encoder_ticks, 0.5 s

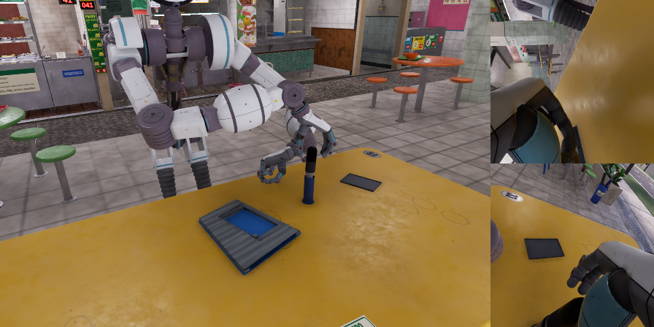R joints 81 1 -74 87 59 -70 10, 591 342 973, -6 -6 -100, 33 94 -7, 69, tips 21 13 154, 34 103 154, 9 103 154. L joints 5 55 -14 111 113 -60 -155, 458 228 807, 59 -59 -55, 71 71 0, 0, tips 24 -51 133, 28 -66 135, 9 -55 81. Torso joints 517. Base. Camera 1529 -367 1458, -83 38 -42, 43 90 -3
2974,2057,1201,3038,2721,1256,2165,69,21,13,154,34,103,154,9,103,154,2110,2674,1886,3316,3334,1370,288,0,24,-51,133,28,-66,135,9,-55,81,517,0,0,2048

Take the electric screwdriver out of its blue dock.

2937,2059,1179,3011,2695,1299,2143,66,21,14,153,34,101,154,9,102,154,2110,2675,1886,3317,3335,1370,288,0,25,-53,132,28,-64,134,9,-55,81,517,0,0,2048
